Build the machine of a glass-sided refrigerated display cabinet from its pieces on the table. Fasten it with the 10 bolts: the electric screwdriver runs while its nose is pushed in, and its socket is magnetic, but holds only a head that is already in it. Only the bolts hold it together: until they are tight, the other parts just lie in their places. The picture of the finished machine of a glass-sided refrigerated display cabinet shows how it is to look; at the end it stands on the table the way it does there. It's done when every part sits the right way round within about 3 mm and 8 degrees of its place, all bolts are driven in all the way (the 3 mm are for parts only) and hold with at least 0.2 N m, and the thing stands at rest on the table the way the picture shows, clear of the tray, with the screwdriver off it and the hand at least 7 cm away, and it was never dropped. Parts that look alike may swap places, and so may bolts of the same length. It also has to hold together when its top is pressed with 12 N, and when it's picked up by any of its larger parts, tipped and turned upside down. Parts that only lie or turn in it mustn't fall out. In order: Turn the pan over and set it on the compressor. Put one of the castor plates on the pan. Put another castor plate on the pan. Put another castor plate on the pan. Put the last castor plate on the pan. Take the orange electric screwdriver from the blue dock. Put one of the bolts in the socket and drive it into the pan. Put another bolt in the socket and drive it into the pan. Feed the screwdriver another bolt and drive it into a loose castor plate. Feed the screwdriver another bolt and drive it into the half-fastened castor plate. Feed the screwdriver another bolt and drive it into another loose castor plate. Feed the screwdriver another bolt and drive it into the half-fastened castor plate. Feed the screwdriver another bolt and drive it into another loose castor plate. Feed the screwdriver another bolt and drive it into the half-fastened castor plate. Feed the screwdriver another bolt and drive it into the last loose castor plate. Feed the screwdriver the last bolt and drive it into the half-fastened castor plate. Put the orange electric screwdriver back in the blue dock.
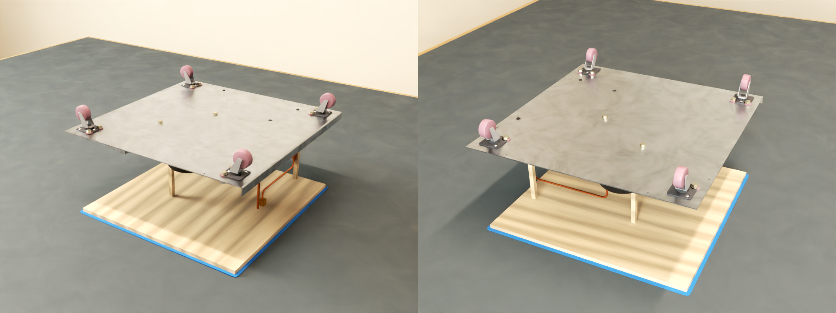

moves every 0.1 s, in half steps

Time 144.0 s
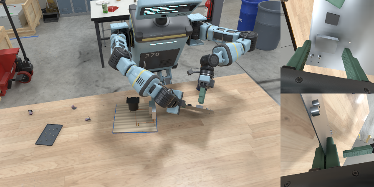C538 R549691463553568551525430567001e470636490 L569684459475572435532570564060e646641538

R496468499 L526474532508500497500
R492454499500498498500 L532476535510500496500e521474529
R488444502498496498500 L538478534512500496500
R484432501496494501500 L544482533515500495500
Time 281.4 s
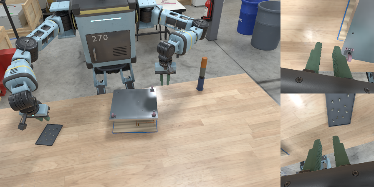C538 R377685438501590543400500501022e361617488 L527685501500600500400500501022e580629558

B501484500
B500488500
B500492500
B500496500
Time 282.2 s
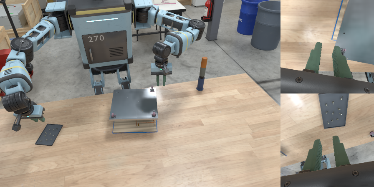C538 R373685437501590543400500501022e355617486 L522685500500600500400500501022e575629556

hold
hold
hold
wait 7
R495504507
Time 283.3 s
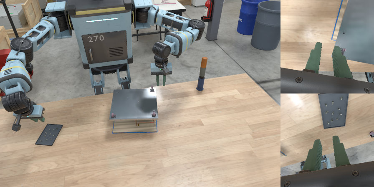C538 R373685437501590543400500501022e355617486 L522685500500600500400500501022e575629556

R487508518498500500500
R471516533496498501500
R457522548496498503520
R444532564496498503500
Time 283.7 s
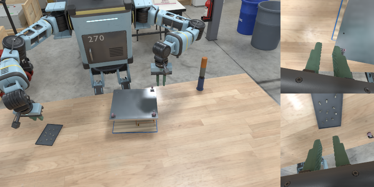C538 R367688444499591541400499500024e343615491 L522685500500600500400500501022e575629556

R436536578494496503500
R433538582494496501500
R435538582494496501500 L500500500
R437538582494496503500
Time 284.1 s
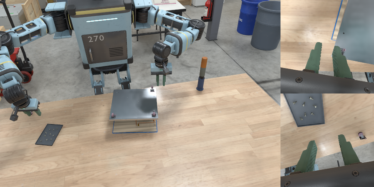C538 R353697461496593537400497497042e322615504 L522685500500600500400500501022e575629556

R435538584494496503500
R435536584494498503500e435500572
R435534582494498503500
R434534580494496503500
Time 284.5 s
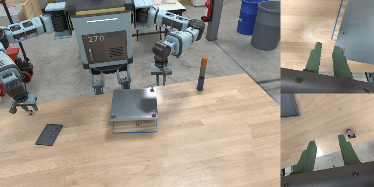C538 R339704479493594532400495495042e308616519 L522685500500600500400500501022e575630556

R433536582494496503500
R436540580494496503500
R445542570496498503500
R456540554496498503500
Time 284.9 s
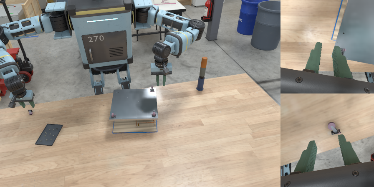C538 R326713496491595528401492493042e299618536 L522685500500600500400500501022e575630556

R468538538
R479530522
R491522510
R497512505
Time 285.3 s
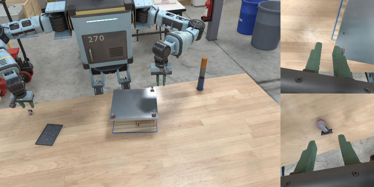C538 R321720501490596527401492492042e298618539 L522685500500600500400500501022e575630556

hold
hold
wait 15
R500504500
R498510500
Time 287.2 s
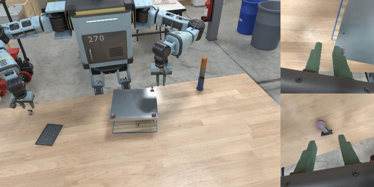C538 R321720501490596527401492492042e298619539 L522685500500600500400500501022e575630556

R496518501500502500500
R496524503498504500500
R497524505
R497522507
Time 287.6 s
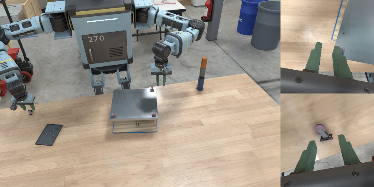C538 R320725502490596527401491494042e299620537 L522685500500600500400500501022e575630556

R499516504
R500512502
hold
hold
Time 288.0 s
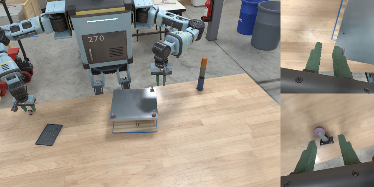C538 R320728503490596527401491494042e299620536 L522685500500600500400500501022e575630556

R498500500500500498460
R498500500500500498460
R500500500500500500461
hold
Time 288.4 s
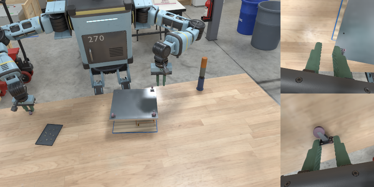C538 R320728503491596527400492494024e299620536 L522685500500600500400500501022e575630556

hold
hold
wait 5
R500496500 L494500499498500502500
R500492500 L485500496499498504500
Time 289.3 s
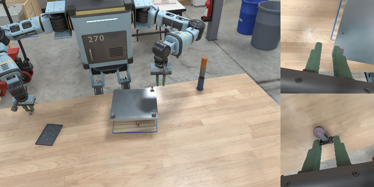C538 R320727503491596527401492494024e299620536 L521685500499600499400499500022e575630556

R500482500 L470502493497496509500
R504470499 L454504490496496513500
R519462495501492494500 L439506488497496517500
R539462491502484488500 L429506486497494519500
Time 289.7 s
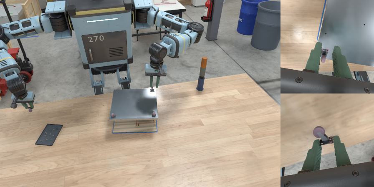C538 R323720502492596526401495490024e298619540 L510686497489599497401489497022e573632553

R562468485502474477500 L426506484495492519500
R584474480501464469500 L426506484495492519500
R601478475498456466500 L427504486495492521500
R612482477496454464500 L427502488495494521500e480516479
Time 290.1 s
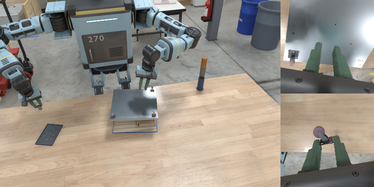C538 R342715498506596526409516462024e299619536 L494687494475596493404474492022e568637548

R611484475491454461500 L427500486495494521500
R609486476489454461500 L427502486497492521500
R609486476489454461500 L427504488497492521500
R609484476487454462500 L427502488495494521500
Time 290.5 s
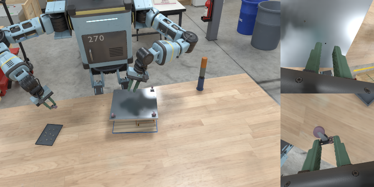C538 R366712492525594524435535432024e304620526 L478687491461591489409460488022e563642543

R609484476484456462500 L425502486495494521500
R610486478482456463500 L425504486497494521500
R612486477480456463500 L427504486497494521500
R609486476478458463500 L430502483497494521500
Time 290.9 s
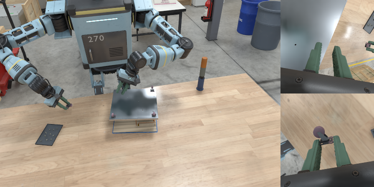C538 R390708487542588523472536411024e311624517 L462688488448584485417446485022e556649539

R609484476474460464500 L428502484497494521500
R610482478472460464500e542520461 L427500486499494520500e465526484
R608478478472460464500 L429502488499494520500
R604476477470464465500 L433504489499494518500
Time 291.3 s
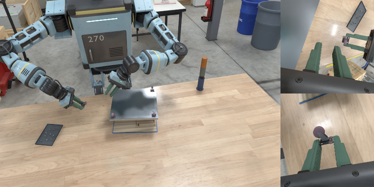C538 R413704482558579521508520402024e320629508 L447689485437575483427434482022e548655536

R592482481472470468500 L444508491499496516500
R577486485475474474500 L454510490498498512500
R553492489483484483500 L466514491
R529496493490492489500 L477516496
